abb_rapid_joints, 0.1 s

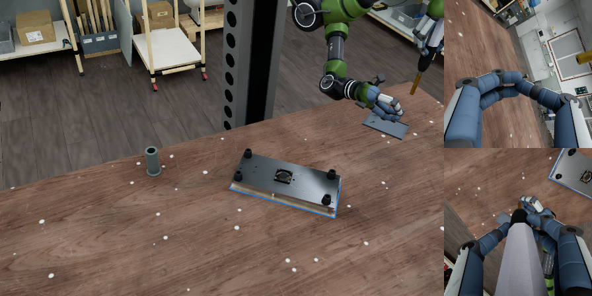R joints -11 37 96 31 -102 144, 644 -59 1192, 2 1 -100, -47 -88 -2, 19, tips 0 -17 145, 12 21 146, -12 18 146. L joints -44 21 42 -137 -62 -75, 645 -67 974, 93 30 -20, 33 -45 83, 0, tips 0 4 129, 12 -3 131, -12 -4 131. Torso joints 743. Base. Camera 1071 -1044 1683, -59 44 -68, 59 81 2
T_ROB_R: MoveAbsJ [-10.5,37.1,96.2,31.3,-102.3,143.8], vmax, fine, tool0;
T_ROB_R: g_MoveTo 18.8;
T_ROB_R: Set_thumb [0.0,-16.6,144.6];
T_ROB_R: Set_index [11.5,20.5,145.6];
T_ROB_R: Set_middle [-11.5,18.1,145.7];
T_ROB_L: MoveAbsJ [-44.0,21.4,41.8,-137.3,-62.5,-74.8], vmax, fine, tool0;
T_ROB_L: g_MoveTo 0.0;
T_ROB_L: Set_thumb [0.0,4.1,128.7];
T_ROB_L: Set_index [11.5,-3.4,130.5];
T_ROB_L: Set_middle [-11.5,-4.1,131.0];
Set_torso [742.6];
Set_base [0.0,0.0,0.0];

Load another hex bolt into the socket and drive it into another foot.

T_ROB_R: MoveAbsJ [-11.3,36.2,96.6,28.5,-100.9,145.9], vmax, fine, tool0;
T_ROB_R: g_MoveTo 3.8;
T_ROB_R: Set_thumb [0.0,11.4,129.6];
T_ROB_R: Set_index [11.5,-4.6,134.6];
T_ROB_R: Set_middle [-11.5,-4.8,135.7];
T_ROB_L: MoveAbsJ [-44.0,21.4,41.9,-137.3,-62.5,-74.8], vmax, fine, tool0;
T_ROB_L: Set_thumb [0.0,3.2,128.3];
T_ROB_L: Set_index [11.5,-2.2,129.6];
T_ROB_L: Set_middle [-11.5,-2.3,130.1];
Set_base [0.0,0.2,0.0];
